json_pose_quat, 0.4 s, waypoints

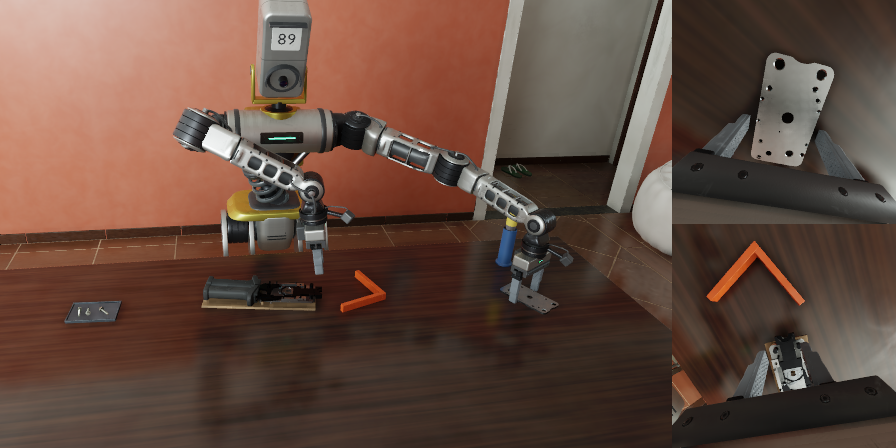R 394 57 110, 3 12 -99, 98 -19 0, 46. L 452 615 12, 0 0 -100, 46 -89 0, 91. Base. Camera 1597 -203 823, -87 22 -44, 22 98 5
{"right": {"position": [0.394, 0.057, 0.110], "rotation": [0.040, -0.770, -0.635, -0.049], "gripper": 0.046}, "left": {"position": [0.452, 0.615, 0.012], "rotation": [0.001, 0.971, 0.239, 0.001], "gripper": 0.091}, "base": [0.000, 0.000, 0.000]}

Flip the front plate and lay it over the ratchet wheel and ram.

{"right": {"position": [0.394, 0.058, 0.111], "rotation": [0.035, -0.771, -0.635, -0.044]}, "left": {"position": [0.452, 0.616, 0.010], "rotation": [0.003, 0.971, 0.238, 0.001], "gripper": 0.051}}
